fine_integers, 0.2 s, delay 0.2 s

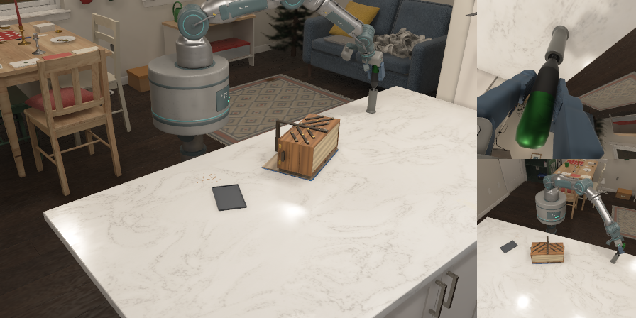R 725 452 935, 16 51 -84, -96 29 0, 36. Base. Camera 906 -1829 1674, -31 83 -47, 94 34 -1
72452,45184,93491,-15817,21259,4564,3561,0,0,0

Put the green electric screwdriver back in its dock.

72365,45103,93257,-15823,21260,4544,0,2,4,-1
